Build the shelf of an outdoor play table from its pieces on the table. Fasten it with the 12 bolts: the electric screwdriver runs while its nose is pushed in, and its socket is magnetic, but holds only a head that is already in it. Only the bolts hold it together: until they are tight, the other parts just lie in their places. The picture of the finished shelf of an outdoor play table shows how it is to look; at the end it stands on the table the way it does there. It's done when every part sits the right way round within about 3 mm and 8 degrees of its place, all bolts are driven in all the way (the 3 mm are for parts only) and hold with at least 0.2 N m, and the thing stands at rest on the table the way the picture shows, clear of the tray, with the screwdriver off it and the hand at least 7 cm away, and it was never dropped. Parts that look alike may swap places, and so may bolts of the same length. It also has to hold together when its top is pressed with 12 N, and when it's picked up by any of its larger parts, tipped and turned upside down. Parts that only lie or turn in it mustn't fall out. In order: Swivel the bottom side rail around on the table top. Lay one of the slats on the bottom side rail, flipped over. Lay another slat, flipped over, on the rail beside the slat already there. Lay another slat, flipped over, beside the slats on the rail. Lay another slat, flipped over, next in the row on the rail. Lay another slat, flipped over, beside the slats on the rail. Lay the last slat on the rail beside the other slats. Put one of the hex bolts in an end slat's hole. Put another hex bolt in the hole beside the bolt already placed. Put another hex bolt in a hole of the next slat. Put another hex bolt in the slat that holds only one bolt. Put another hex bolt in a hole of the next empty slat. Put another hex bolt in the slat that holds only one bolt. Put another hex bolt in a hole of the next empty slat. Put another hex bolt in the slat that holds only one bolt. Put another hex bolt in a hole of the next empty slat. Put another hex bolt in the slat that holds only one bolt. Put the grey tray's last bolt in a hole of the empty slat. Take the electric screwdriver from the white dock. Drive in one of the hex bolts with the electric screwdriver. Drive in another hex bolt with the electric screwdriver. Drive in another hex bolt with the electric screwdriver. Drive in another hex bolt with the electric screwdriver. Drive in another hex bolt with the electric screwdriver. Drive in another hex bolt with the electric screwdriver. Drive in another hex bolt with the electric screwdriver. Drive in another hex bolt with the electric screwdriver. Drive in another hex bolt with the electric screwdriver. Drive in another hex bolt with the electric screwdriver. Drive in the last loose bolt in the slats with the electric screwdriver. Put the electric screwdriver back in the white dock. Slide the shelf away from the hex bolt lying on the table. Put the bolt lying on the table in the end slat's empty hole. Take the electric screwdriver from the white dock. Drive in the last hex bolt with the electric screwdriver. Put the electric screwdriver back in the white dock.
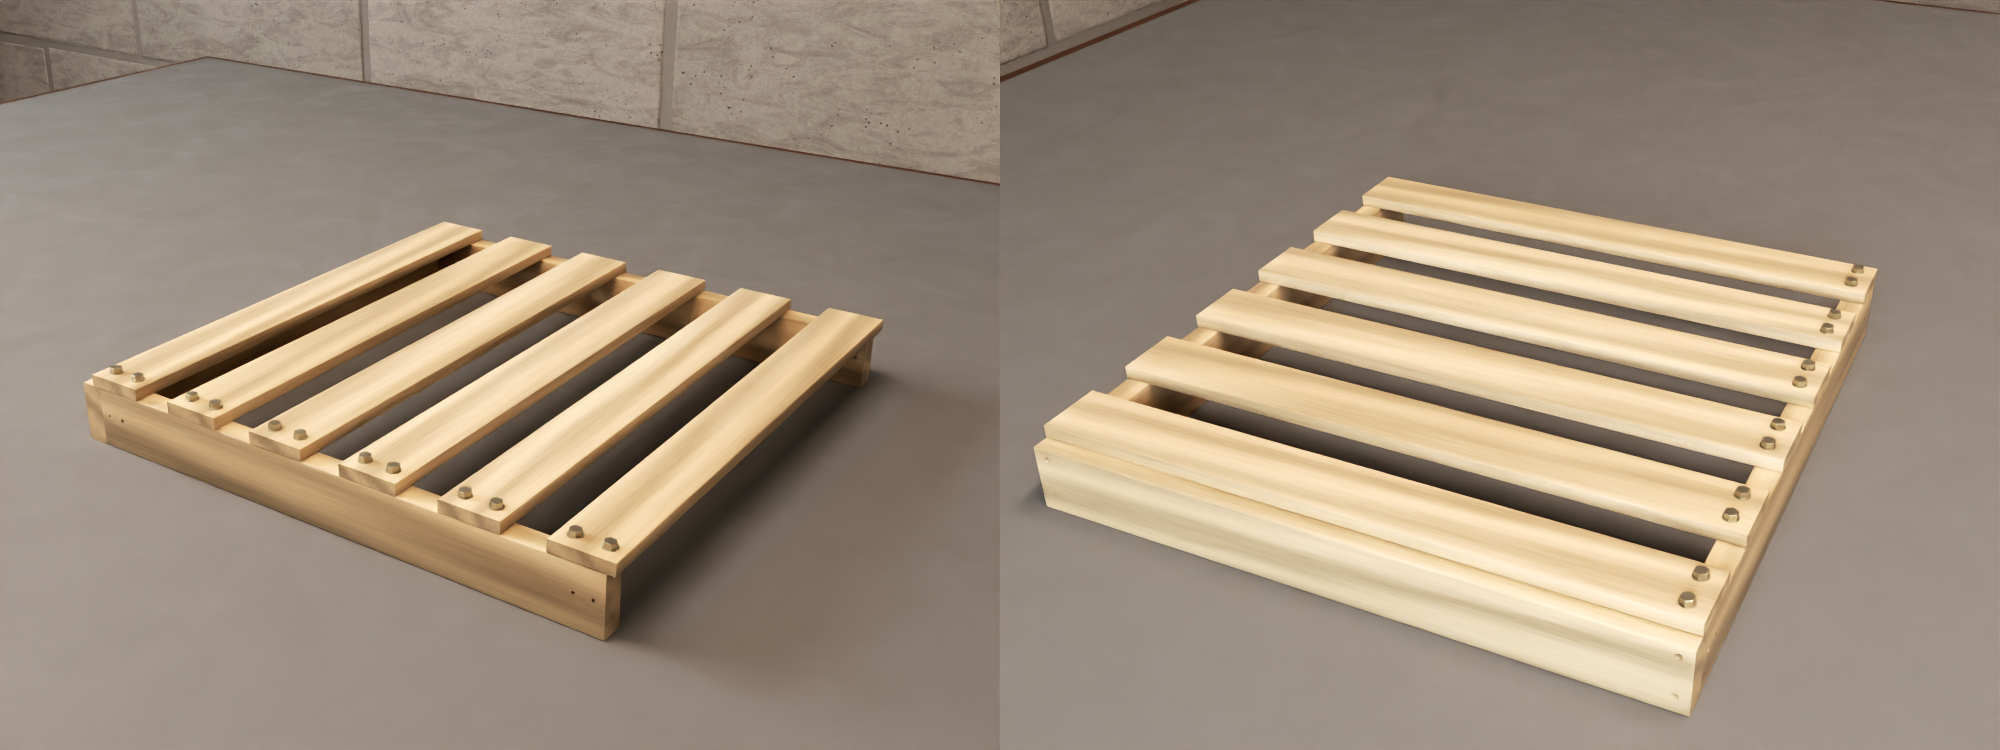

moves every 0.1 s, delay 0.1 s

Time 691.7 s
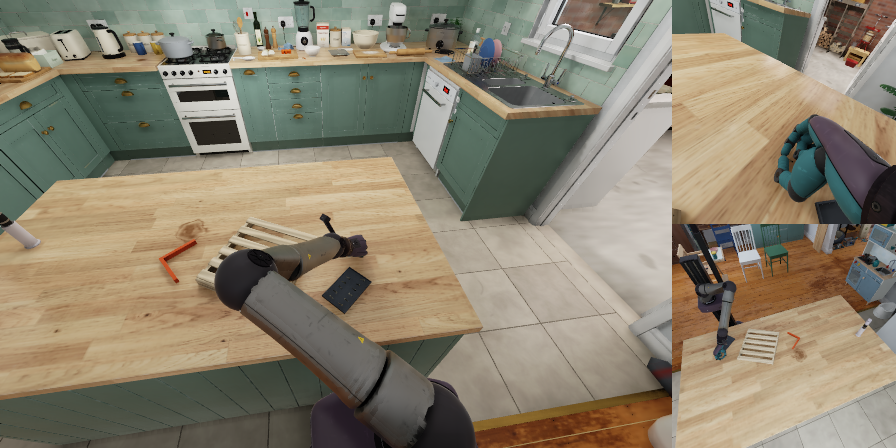C545 R512687407486591538591497542000t518538606i519553608m507544569r490541562l479540556e462590310

R461481511526499513500
R460483509531499515500
R462486505533499517500
R463488501534499517500
R467490499533499517500e481543477
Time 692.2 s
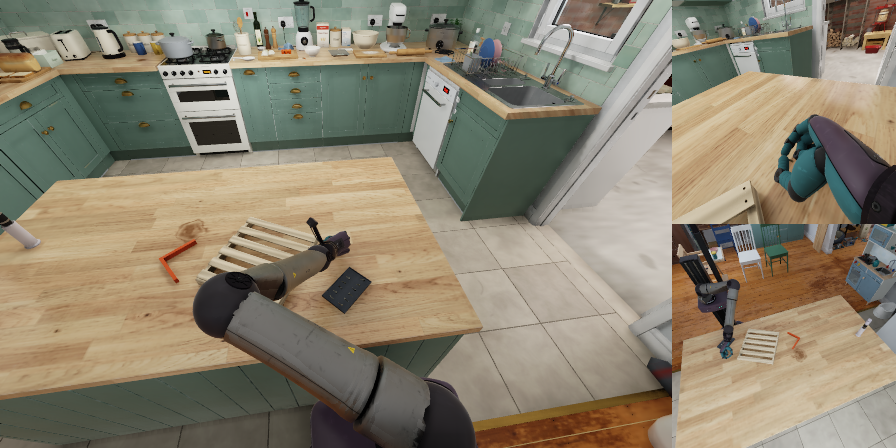C545 R494679413471566569591497542000t518538606i519553608m507544569r490541562l479540556e455594301

R470493498532499516500
R476495498528499514500
R481499497522499511500
R488500498515500507500
R493501498509500504500
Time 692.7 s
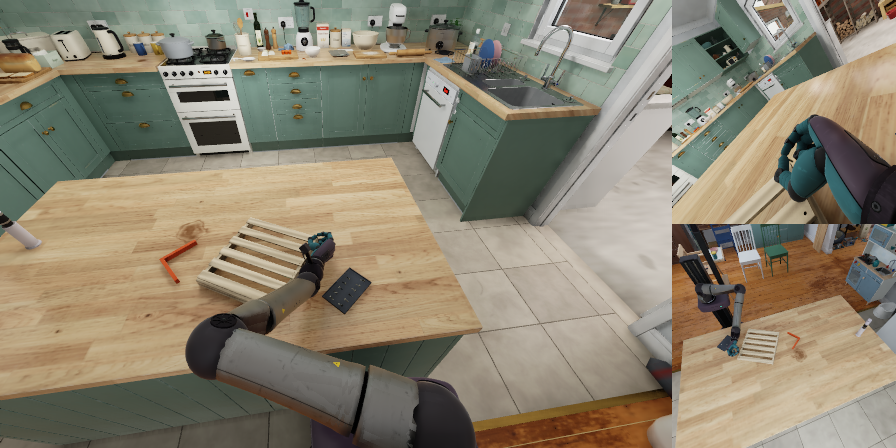C545 R483672414458519589590498543000t518538606i519553608m507544569r490541562l479540556e452612292

R497501499505500502500
hold
hold
hold
hold
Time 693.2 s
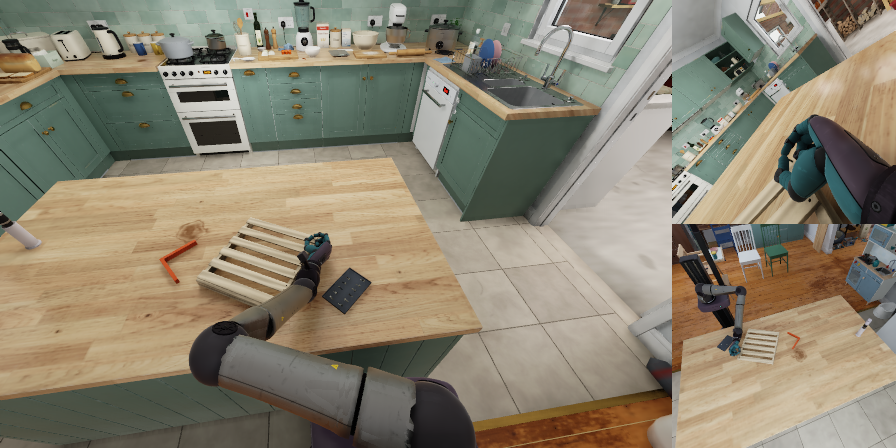C545 R481672413458513590590497543000t518538606i519553608m507544569r490541562l479540556e452614292

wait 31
R501500501
R502501502
R502502504
R502503506500499501500
R502504508
R503505508e502510506
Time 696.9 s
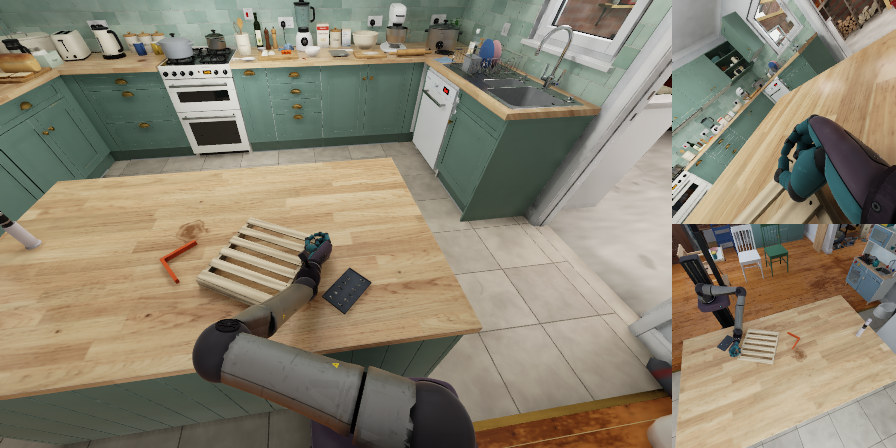C545 R481674416457512590590498543000t518538606i519553608m507544569r490541562l479540556e453616294

R503504506
R502503504
hold
hold
hold
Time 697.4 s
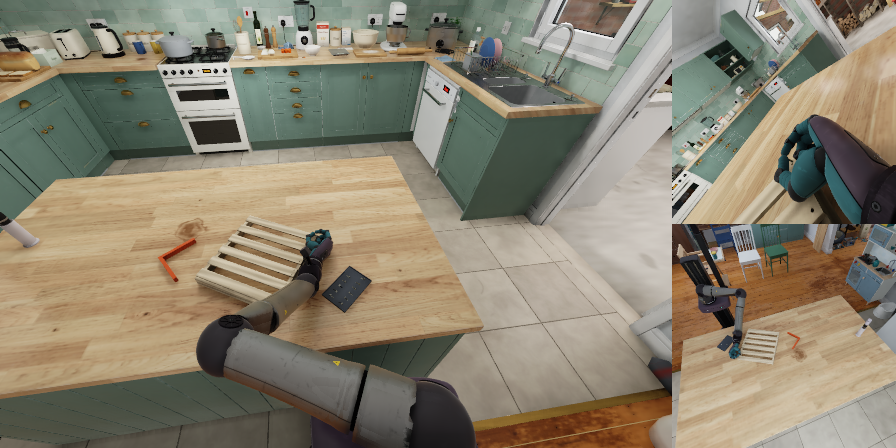C545 R480676418458512590591498542000t518538606i519553608m507544569r490541562l479540556e450619296

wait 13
R500499500
R500499501
R499500502
R499500502
R499501502
hold
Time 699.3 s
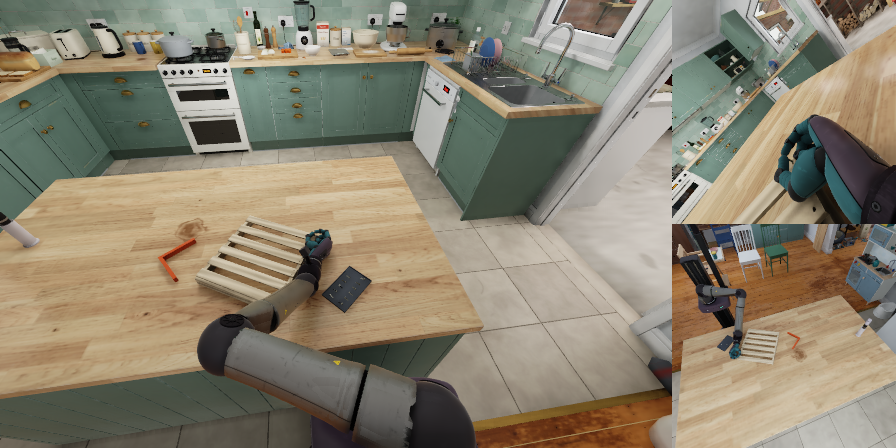C545 R479676419458512590591498542000t518538606i519553608m507544569r490541562l479540556e450619296

hold
R501500500
hold
hold
R501499499
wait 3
R501500500
hold
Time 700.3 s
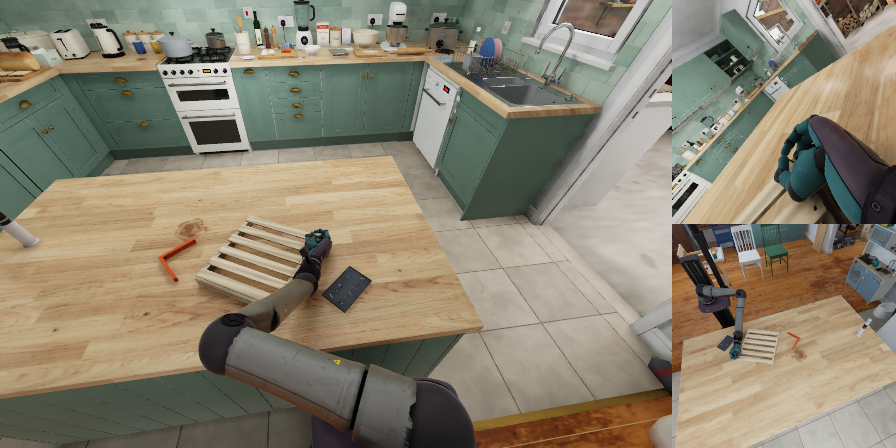C545 R479677419458512590591498542000t518538606i519553608m507544569r490541562l479540556e450619297

R501501500
hold
R502500499
R502500498
hold
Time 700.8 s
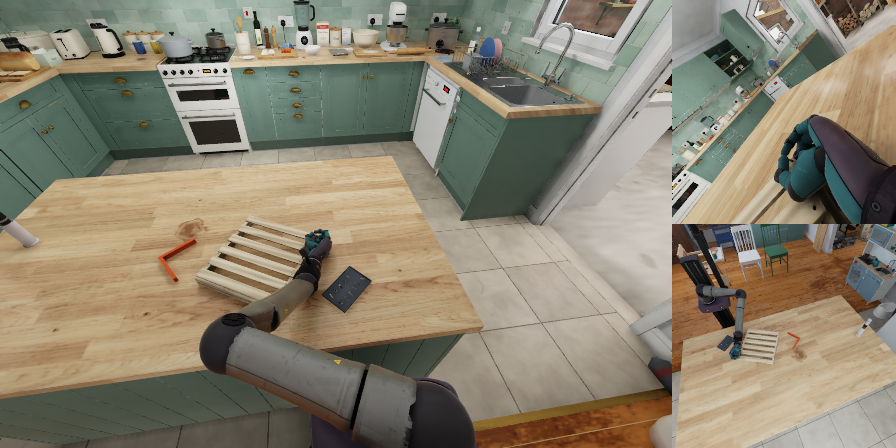C545 R479677419458512590591498542000t518538606i519553608m507544569r490541562l479540556e450620297

R502500498
R502500498
R502500498
Rt500501500
hold
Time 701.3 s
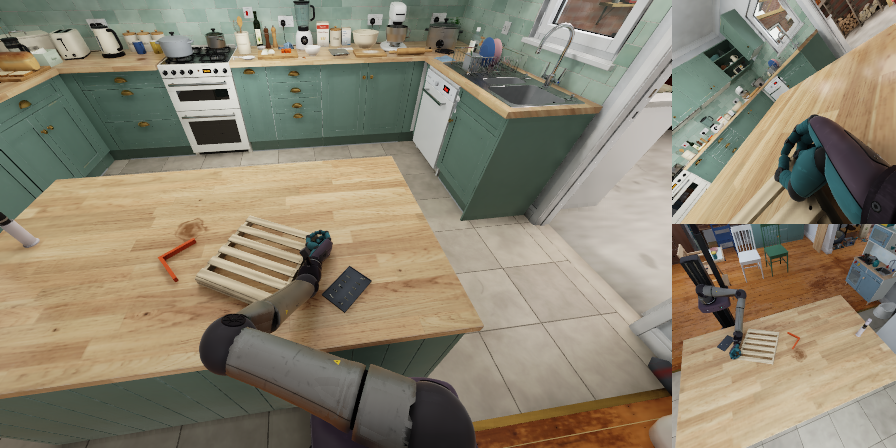C545 R479678419458512590591498542000t518539605i519552607m507544569r490541562l479540556e450620297

Rt500499500i500501500m499500501r500500501l500500501
Rt500497500i500504500m499500502r500500502l500499502
Rt500496501i499506501m500499504l500499503
Ri499506501r500500502
Rm500500502r500500502l500500502
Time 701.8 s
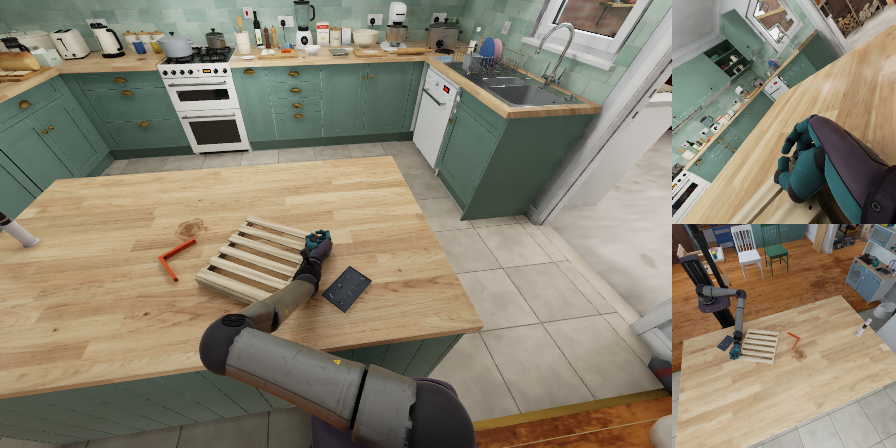C545 R479678419458512590591498542000t518536606i519557608m506543572r490541564l479539558e450620297

Rm500501502
Rr500499501
hold
hold
hold
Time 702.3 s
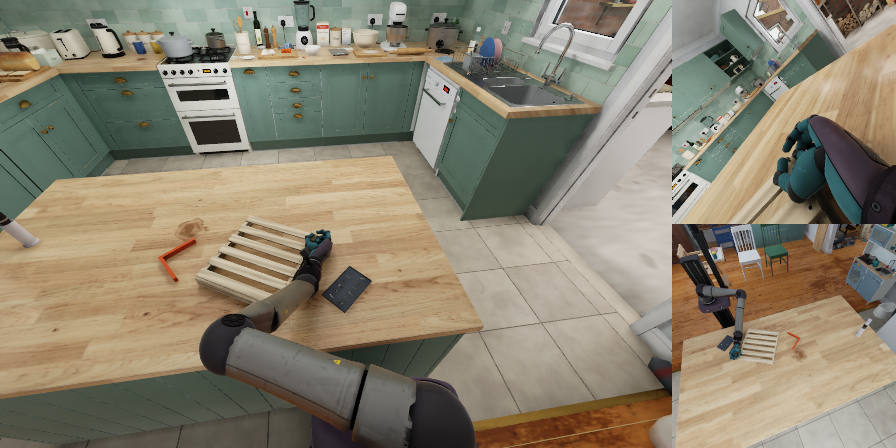C545 R479678419458512590591498542002t518535607i518560608m507544575r490540566l478539560e450620297

hold
hold
hold
hold
hold
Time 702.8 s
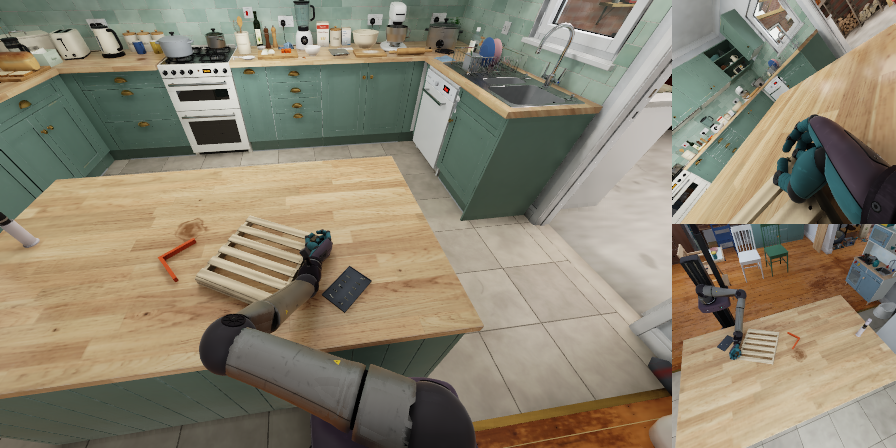C545 R479678419458512590591498542002t518535607i518560608m507544575r490540566l478539560e450620297

hold
hold
hold
hold
hold
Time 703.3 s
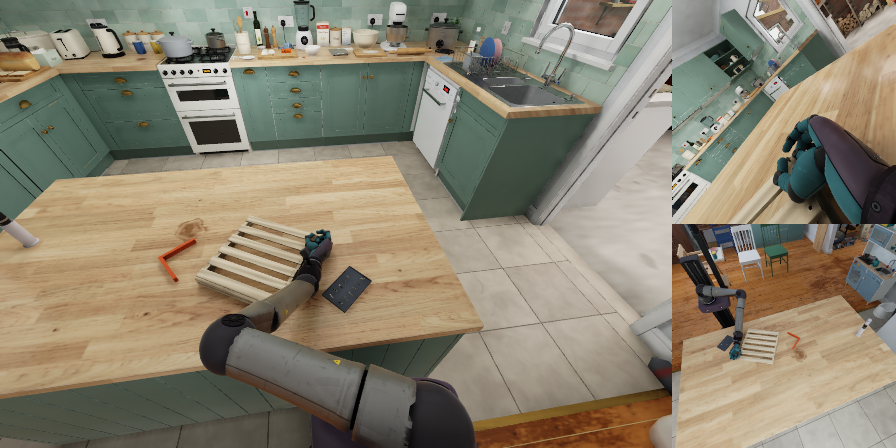C545 R479678419458512590591498542002t518535607i518560608m507544575r490540566l478539560e450620297

hold
hold
hold
hold
hold
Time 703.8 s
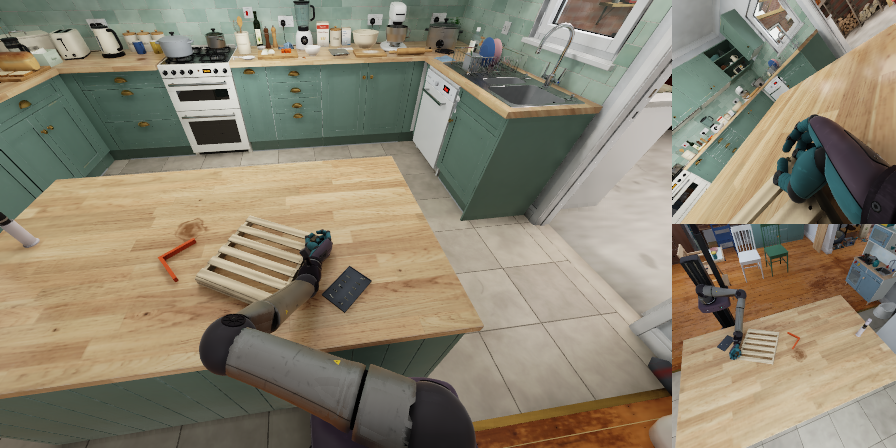C545 R479678419458512590591498542002t518535607i518560608m507544575r490540566l478539560e450620297

hold
hold
hold
hold
hold
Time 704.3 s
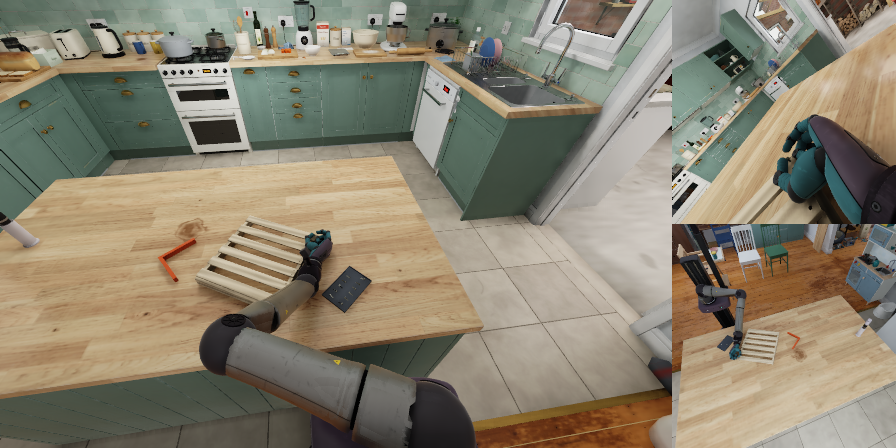C545 R479678419458512590591498542002t518535607i518560608m507544575r490540566l478539560e450620297

hold
hold
hold
hold
hold
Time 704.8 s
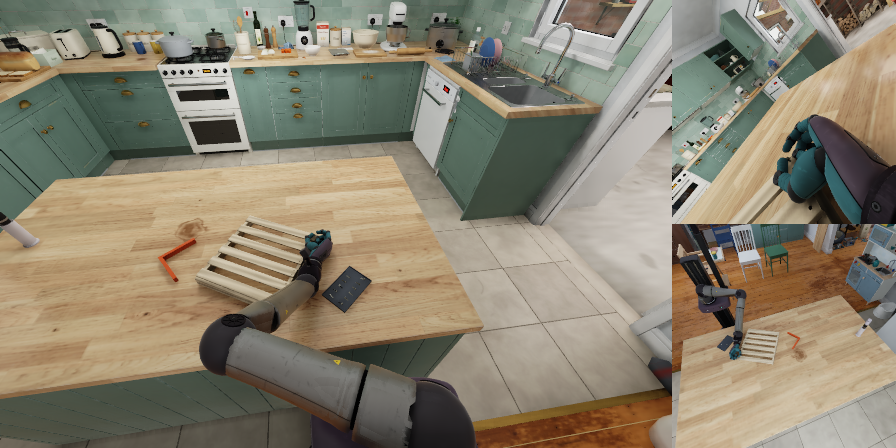C545 R479678419458512590591498542002t518535607i518560608m507544575r490540566l478539560e450620297

hold
hold
hold
hold
hold
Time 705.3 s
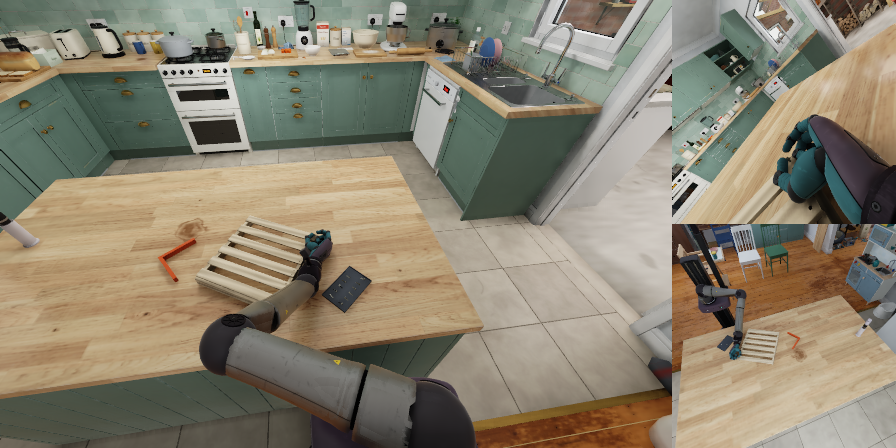C545 R479678419458512590591498542002t518535607i518560608m507544575r490540566l478539560e450620297

hold
hold
hold
hold
hold
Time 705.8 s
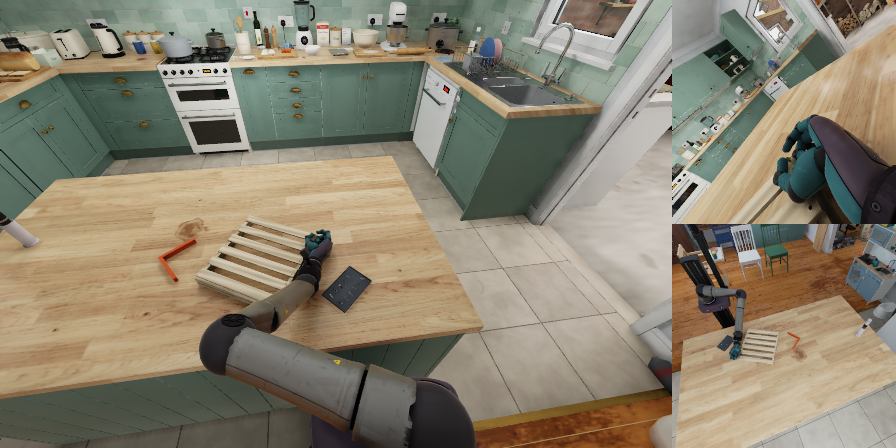C545 R479678419458512590591498542002t518535607i518560608m507544575r490540566l478539560e450620297

hold
hold
hold
hold
hold
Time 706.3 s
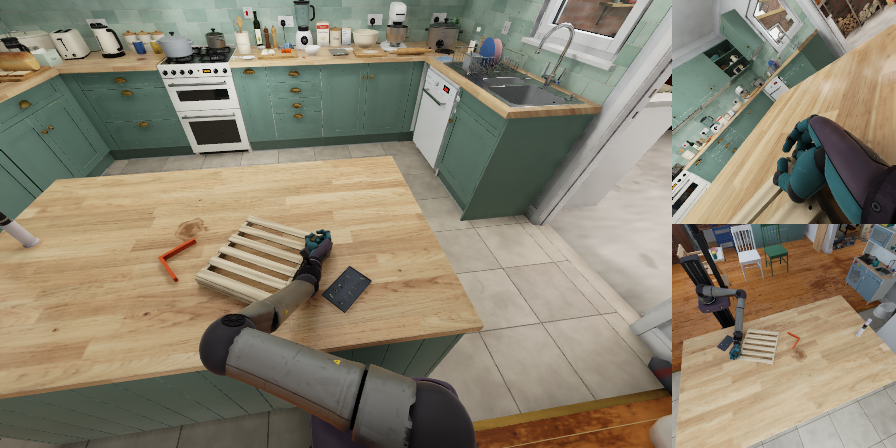C545 R479678419458512590591498542002t518535607i518560608m507544575r490540566l478539560e450620297

hold
hold
hold
hold
hold
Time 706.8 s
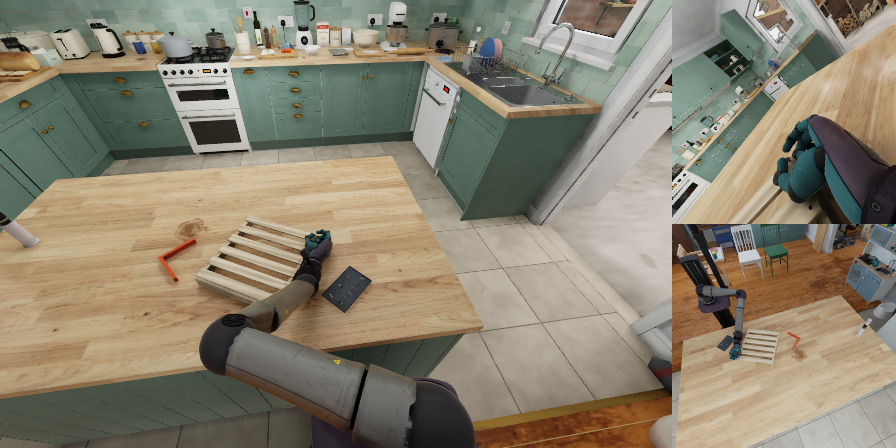C545 R479678419458512590591498542002t518535607i518560608m507544575r490540566l478539560e450620297

hold
hold
hold
hold
hold
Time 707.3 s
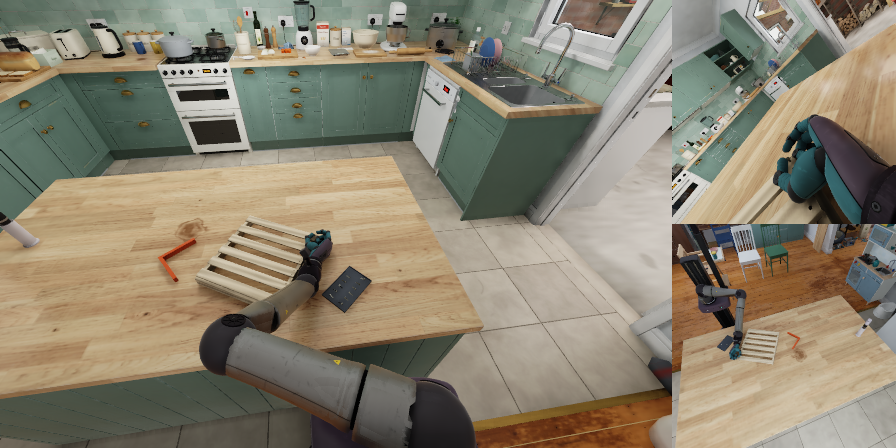C545 R479678419458512590591498542002t518535607i518560608m507544575r490540566l478539560e450620297

hold
hold
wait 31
Rt500499500i500501500
R502499498499501499500t499494500i499506499
R503498497497502498500
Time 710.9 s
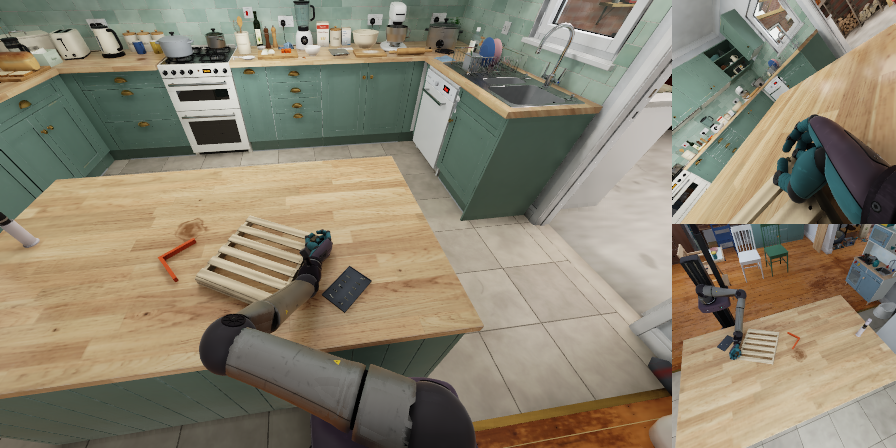C545 R479678419458512590591498542003t518534606i518560608m507544575r490540566l478539560e450620297

R506496493493504496500t500495500
R510495489487507494500
R514495484480510492500
R516496480476512491500
R518497478473514491500e523423519
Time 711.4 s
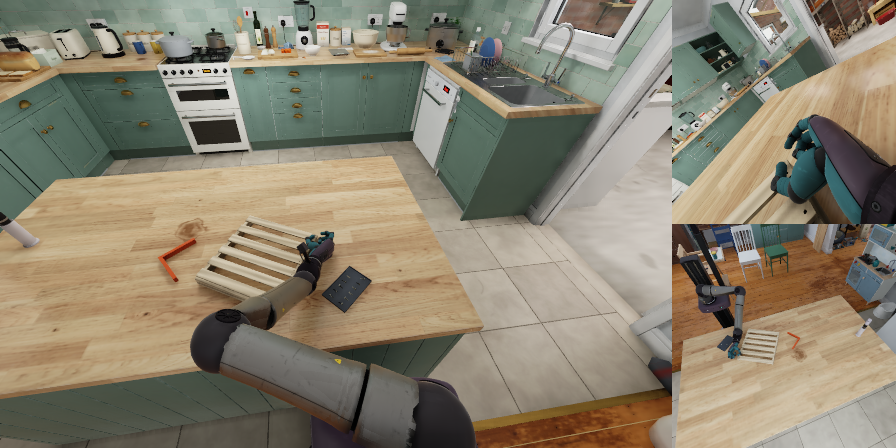C545 R483677414469532590594497534011t518528606i517566607m507544575r490540566l478539560e450605295

R520499477471515491500e546409540
R521498477469516492500
R523499476468517493500
R524499474467518494500
R526501472467519496500
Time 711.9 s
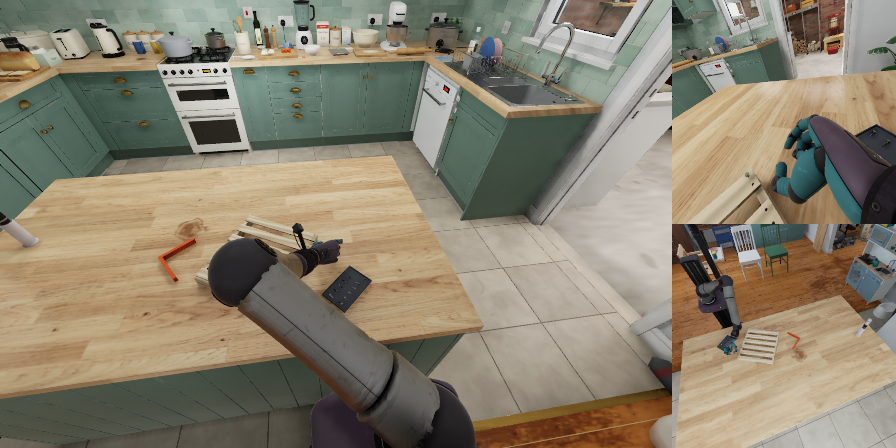C545 R492678405491567574599497515011t518528606i517566607m507544575r490540566l479539560e468576308

R527502471467520498500
R530503469467521500500
R532504466468522502500
R534506464470523504500
R534508464474524505500e546502530
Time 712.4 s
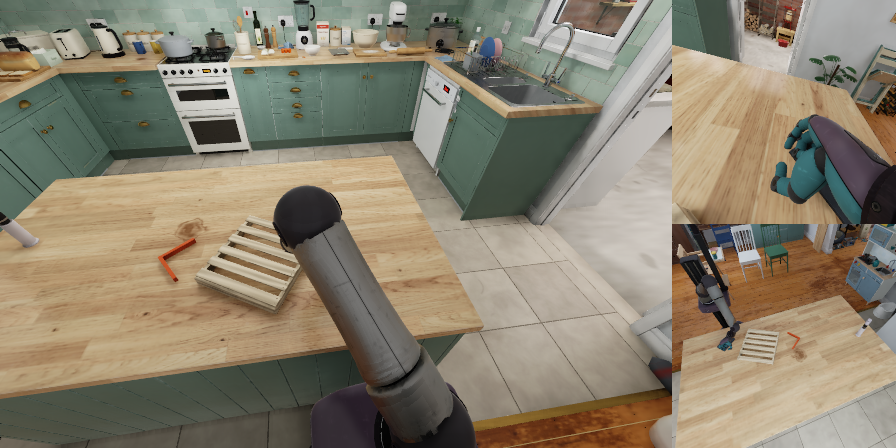C545 R505680388510595529598495483011t518528606i517566607m507544575r490540566l479539560e493565324

R533508466479523505500e550503530
R531508469483521505500e551504527
R526507475489516504500e541504519
R519507481493512502500
R511505488497507501500
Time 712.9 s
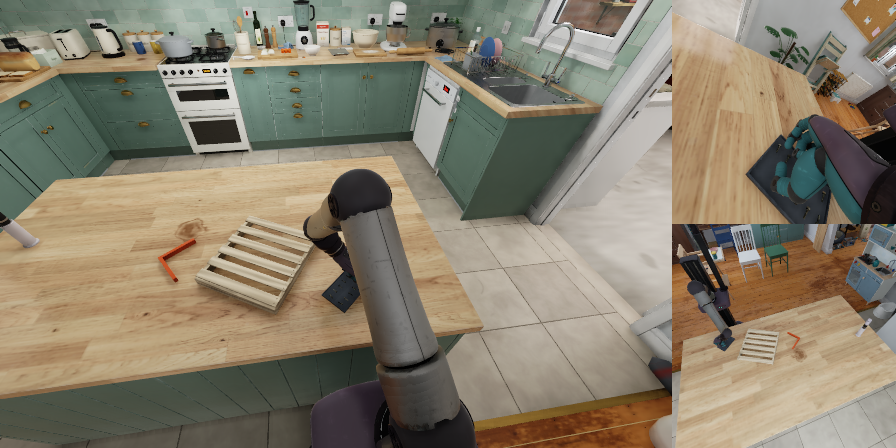C545 R518684374506600500589494456011t518528606i517566607m507544575r490540566l479539560e512566333

R506503493
hold
R502500498
hold
hold
hold
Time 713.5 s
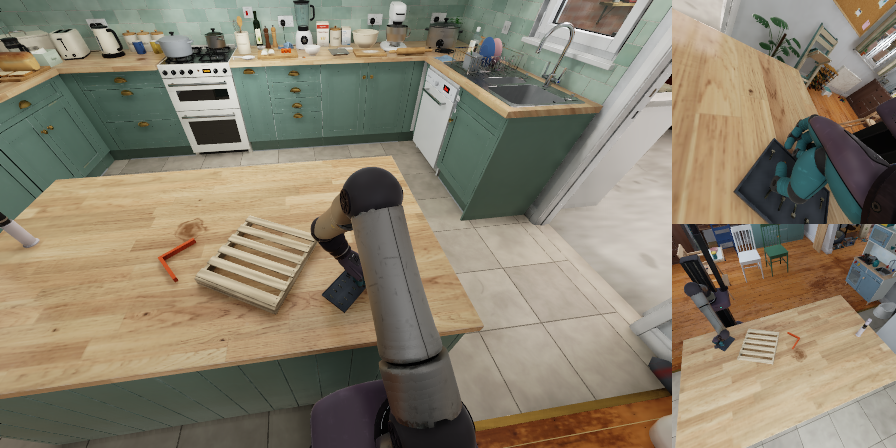C545 R520685371506600498587494452011t518528606i517566607m507544575r490540566l479539560e513566334

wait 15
R501500500500501500500
R502501501
R503503502500502500500
R504505503500502500500e506507507
R505507503500503500500
R505507503e511510509
